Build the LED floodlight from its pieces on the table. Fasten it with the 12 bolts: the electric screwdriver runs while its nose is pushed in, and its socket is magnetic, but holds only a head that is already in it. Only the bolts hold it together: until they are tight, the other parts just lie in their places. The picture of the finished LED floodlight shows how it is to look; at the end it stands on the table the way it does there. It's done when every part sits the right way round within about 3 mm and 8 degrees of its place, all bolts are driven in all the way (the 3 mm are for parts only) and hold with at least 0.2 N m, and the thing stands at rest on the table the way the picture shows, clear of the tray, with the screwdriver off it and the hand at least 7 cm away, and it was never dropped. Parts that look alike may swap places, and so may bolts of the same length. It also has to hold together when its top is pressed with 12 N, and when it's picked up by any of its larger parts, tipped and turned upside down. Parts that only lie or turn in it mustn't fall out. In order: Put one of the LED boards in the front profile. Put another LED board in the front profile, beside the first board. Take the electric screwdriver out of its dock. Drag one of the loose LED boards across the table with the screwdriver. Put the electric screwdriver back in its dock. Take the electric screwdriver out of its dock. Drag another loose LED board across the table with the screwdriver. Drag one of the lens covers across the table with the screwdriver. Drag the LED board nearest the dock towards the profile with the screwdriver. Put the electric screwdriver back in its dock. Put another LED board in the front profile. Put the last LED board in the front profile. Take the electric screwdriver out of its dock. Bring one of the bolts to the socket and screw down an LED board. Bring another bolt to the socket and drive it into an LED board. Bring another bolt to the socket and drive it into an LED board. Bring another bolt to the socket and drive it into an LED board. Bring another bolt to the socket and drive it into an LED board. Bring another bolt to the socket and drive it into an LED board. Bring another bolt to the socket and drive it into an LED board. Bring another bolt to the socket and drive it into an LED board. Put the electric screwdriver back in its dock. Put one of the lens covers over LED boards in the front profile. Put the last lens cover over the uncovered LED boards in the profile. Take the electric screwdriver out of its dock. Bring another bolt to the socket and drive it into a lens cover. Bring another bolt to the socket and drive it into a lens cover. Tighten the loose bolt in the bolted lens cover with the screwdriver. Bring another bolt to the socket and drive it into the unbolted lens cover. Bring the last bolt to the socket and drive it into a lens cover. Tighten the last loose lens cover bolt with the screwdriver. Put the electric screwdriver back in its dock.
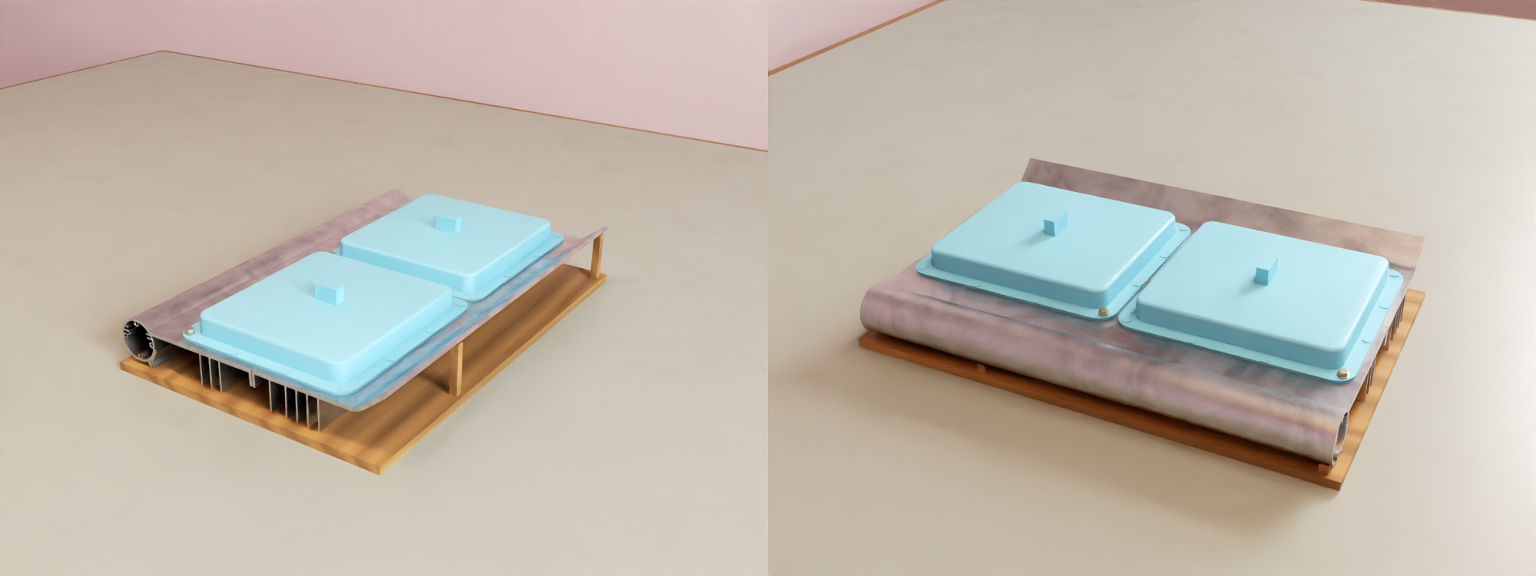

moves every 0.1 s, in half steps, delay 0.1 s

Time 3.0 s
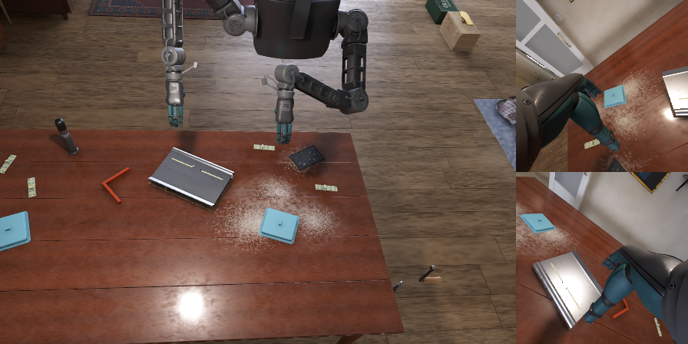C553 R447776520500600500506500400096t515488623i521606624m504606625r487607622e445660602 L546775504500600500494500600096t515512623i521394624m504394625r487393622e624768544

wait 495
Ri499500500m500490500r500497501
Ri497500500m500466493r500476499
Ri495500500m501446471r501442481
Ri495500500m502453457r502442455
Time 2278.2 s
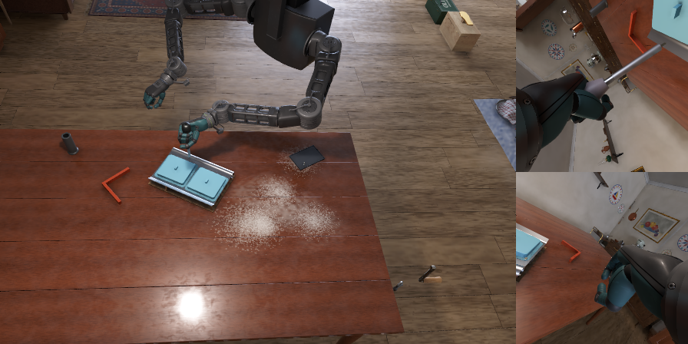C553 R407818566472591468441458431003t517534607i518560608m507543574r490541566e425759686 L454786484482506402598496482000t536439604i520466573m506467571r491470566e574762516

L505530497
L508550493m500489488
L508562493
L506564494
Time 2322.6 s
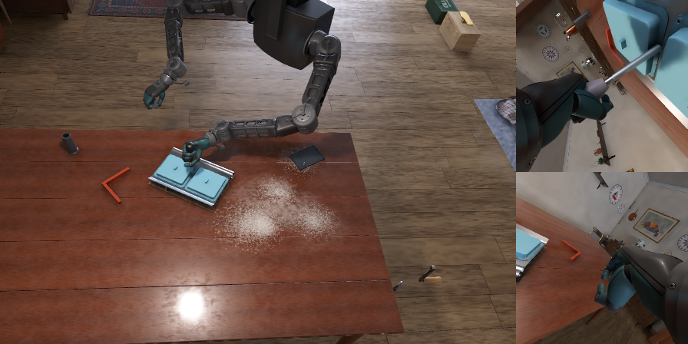C553 R407818566472591468441458431003t517534607i518560608m507543574r490541566e425759686 L456813483483506402598495482000t536438603i520465572m506467571r491470566e573776521

L492456502e500476491
L488448504502502499500
L476452518502504499500
L453472539503506501500m500489488
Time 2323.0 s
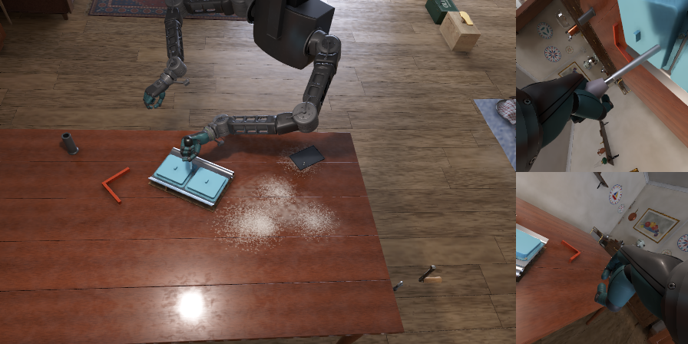C553 R407818566472591468441458431003t517534607i518560608m507543574r490541566e425759686 L453803485481506402598495481000t536438603i520466572m505467571r491470566e572771520

L433486557501506502500
L423492564500506500500e432500530
L424496562500508500500
L426500556502508499500
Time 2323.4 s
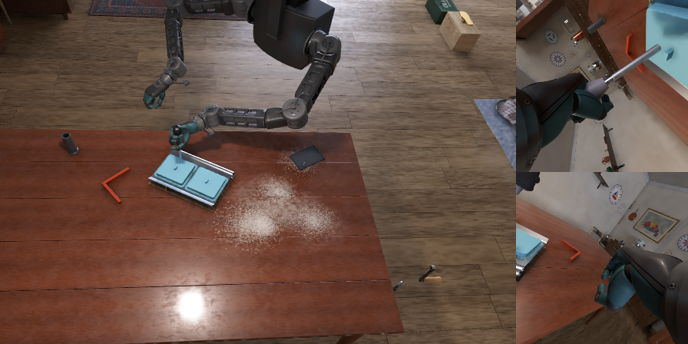C553 R407818566472591468441458431003t517534607i518560608m507543574r490541566e425759686 L440801496477505403597495477000t536438603i520466572m505467571r491470566e563772524

L435506551502506499500
L448512542
L469524526502504499500e470506528
L488532511
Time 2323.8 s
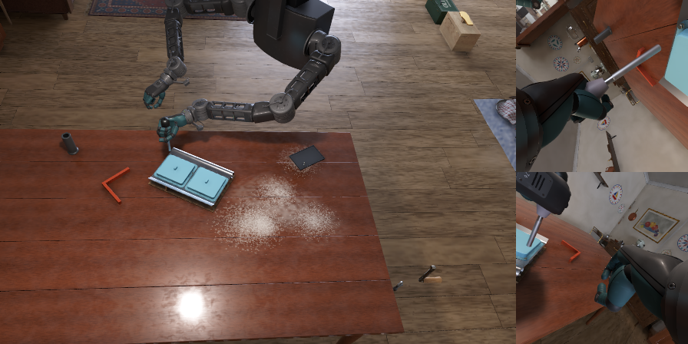C553 R407818566472591468441458431003t517534607i518560608m507543574r490541566e425759686 L427803506474505404596495474000t536438603i520466572m505467571r491470566e550773533

L498530501
L500516500
Lr499490486
hold
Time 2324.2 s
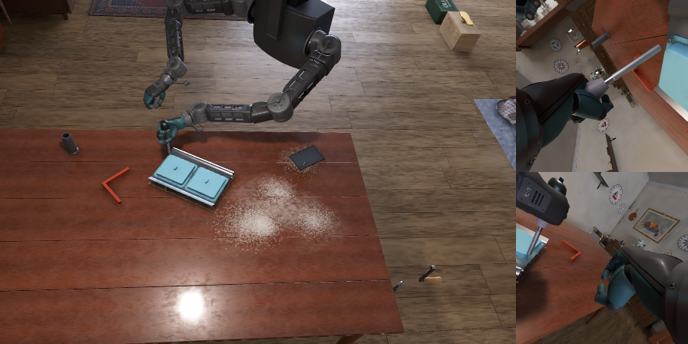C553 R407818566472591468441458431003t517534607i518560608m507543574r490541566e425759686 L426808507473506404596495472000t536438603i520466572m505467571r491470566e548775536

Lm501489488
hold
hold
Lm500489488
hold
hold
hold
hold
hold
Lm499489489
hold
hold
hold
Li502490485
hold
hold
hold
Li501490485
hold
Lm500489489
hold
hold
hold
hold
hold
hold
Li502490485
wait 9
L500502500
L500506500
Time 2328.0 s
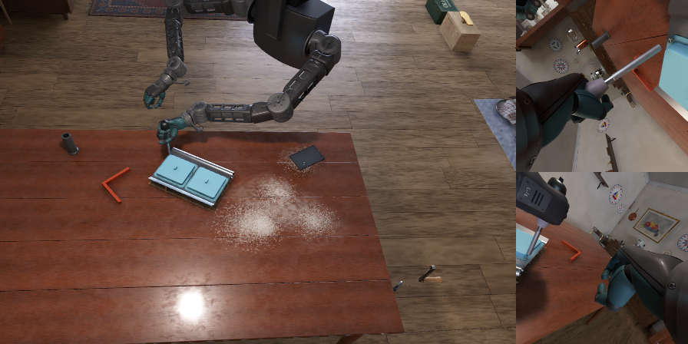C553 R407818566472591468441458431003t517534607i518560608m507543574r490541566e425759686 L426808507473506404596495472000t536438603i520466572m505467571r491470566e548775535

L500510500500500500500
L500510500
L502510499m500488490
L502508499
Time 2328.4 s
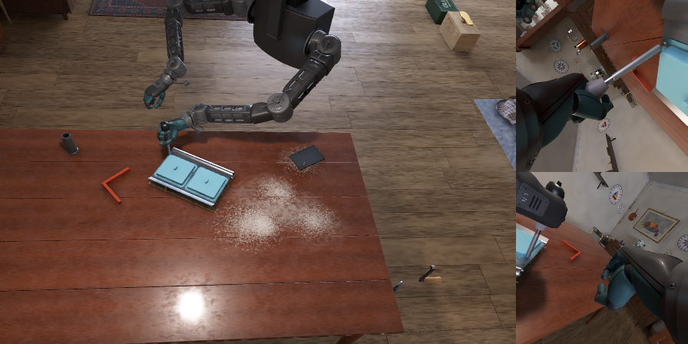C553 R407818566472591468441458431003t517534607i518560608m507543574r490541566e425759686 L426810507473505404596495472000t536438603i520466572m505467571r491470566e548776536

L502506499
L500504500
L500504500
hold
